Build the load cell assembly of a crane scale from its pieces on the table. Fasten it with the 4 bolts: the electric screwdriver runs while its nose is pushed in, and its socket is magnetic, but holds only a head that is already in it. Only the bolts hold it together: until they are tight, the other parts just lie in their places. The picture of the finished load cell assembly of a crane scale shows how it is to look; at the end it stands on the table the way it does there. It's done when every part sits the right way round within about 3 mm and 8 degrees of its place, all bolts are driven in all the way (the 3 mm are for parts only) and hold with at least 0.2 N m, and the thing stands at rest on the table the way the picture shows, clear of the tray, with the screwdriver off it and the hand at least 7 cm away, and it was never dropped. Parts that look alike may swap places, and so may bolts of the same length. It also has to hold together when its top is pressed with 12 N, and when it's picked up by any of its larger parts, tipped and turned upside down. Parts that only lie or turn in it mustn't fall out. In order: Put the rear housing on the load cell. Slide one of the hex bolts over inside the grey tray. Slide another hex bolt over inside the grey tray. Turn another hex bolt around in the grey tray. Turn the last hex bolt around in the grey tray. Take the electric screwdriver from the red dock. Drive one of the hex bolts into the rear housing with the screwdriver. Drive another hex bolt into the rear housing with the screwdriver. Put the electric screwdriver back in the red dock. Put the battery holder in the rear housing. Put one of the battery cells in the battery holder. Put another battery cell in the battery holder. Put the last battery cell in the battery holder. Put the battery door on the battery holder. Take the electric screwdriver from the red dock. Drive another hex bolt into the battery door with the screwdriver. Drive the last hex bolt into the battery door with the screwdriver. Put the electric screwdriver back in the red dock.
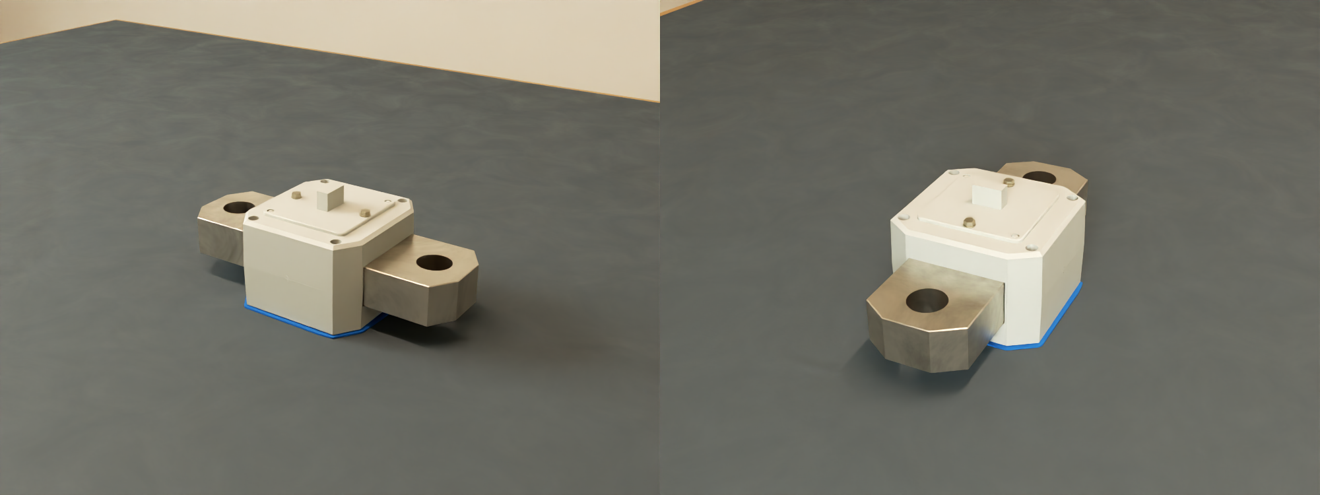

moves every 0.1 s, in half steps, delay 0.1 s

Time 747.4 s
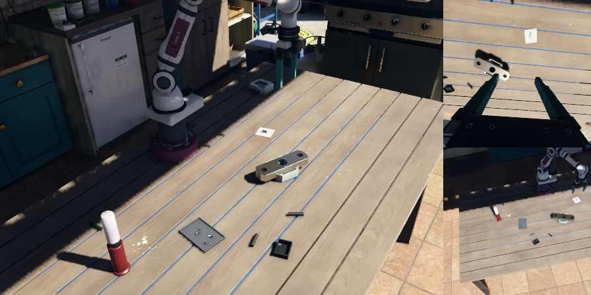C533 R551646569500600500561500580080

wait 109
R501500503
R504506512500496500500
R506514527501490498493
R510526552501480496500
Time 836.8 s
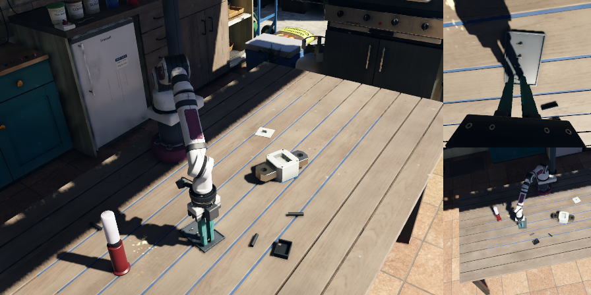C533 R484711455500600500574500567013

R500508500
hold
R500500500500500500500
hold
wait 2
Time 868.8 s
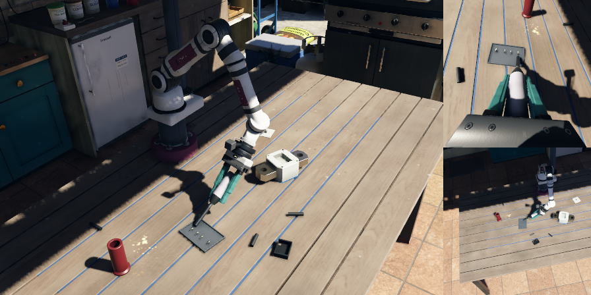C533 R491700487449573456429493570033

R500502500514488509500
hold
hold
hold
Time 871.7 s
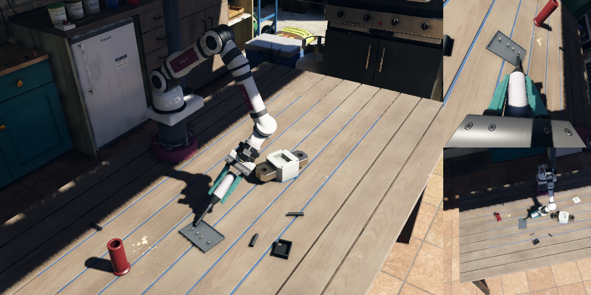C533 R490700487441571462421458546033

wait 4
R500500500507494504500
R498500499515486511500
R498500499513488511500
hold
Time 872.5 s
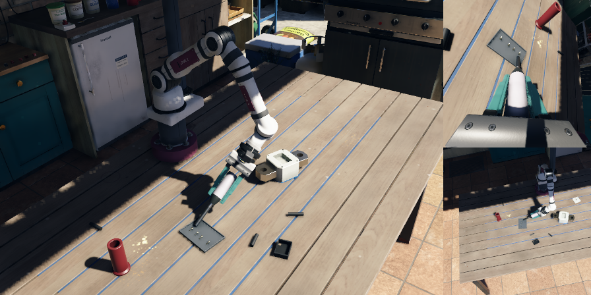C533 R490700487438570463422450537033

hold
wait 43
R498496499
R496494499
R495494496502500501500
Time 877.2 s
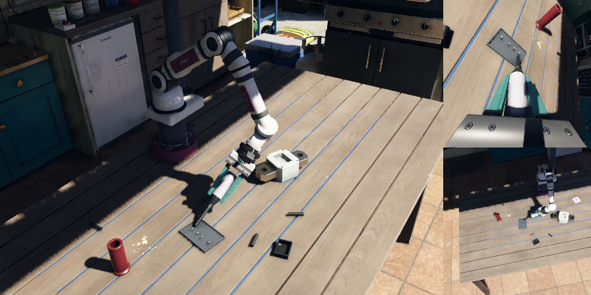C533 R489699487439570463421450537033

R496494494
hold
R499498497
R499498497
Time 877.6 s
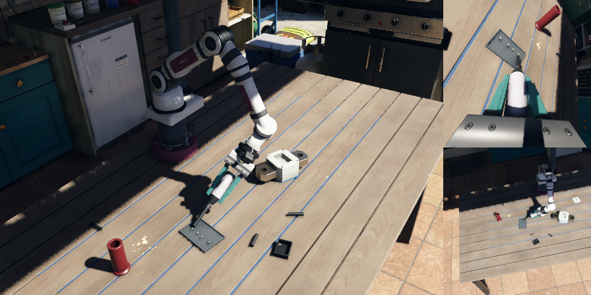C533 R489699486438570464422450536033

hold
R500498500
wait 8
R501500498
R499502496
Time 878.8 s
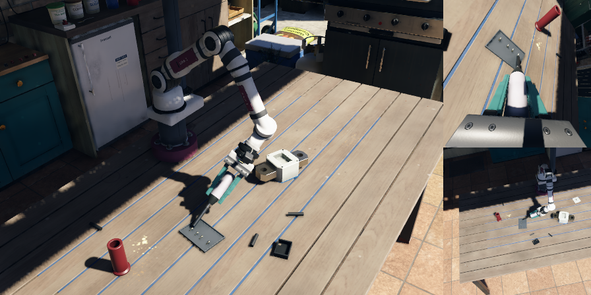C533 R489699486438570464422450536033

R498502493
R498500493
R497498497
R498500499
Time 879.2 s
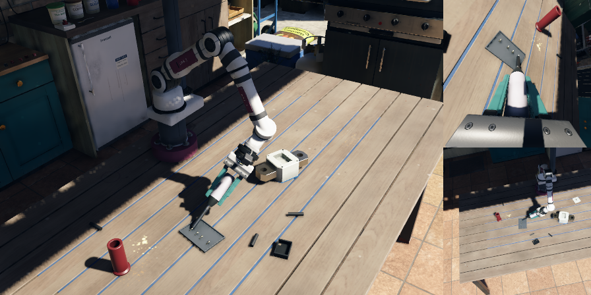C533 R488699485438570464422450536033

R498502499
R499502497
R499502497
R498502499
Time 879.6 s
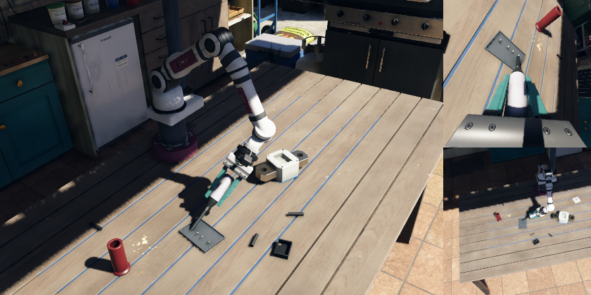C533 R488700484438570464422450536033

R496502499
R493502496
R492502493
R492502491
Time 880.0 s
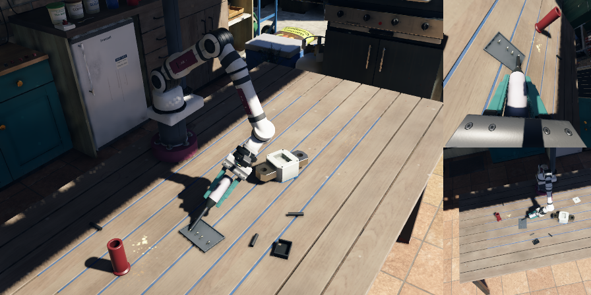C533 R486700483438569463422449537033

R492500491
R492500491
R494500494
R495502496
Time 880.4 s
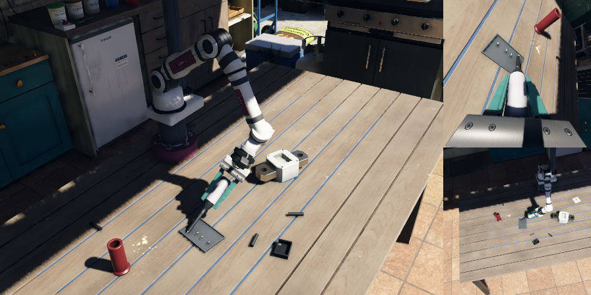C533 R485700482438569463422449536033

R496502499
R496502499
R497500497
R497500497
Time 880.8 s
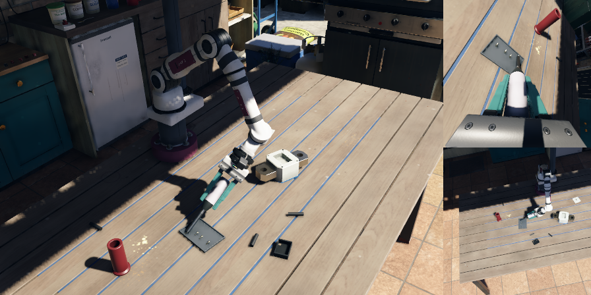C533 R484700481438570463422450536033

hold
R496500499
R495498496
R495498496
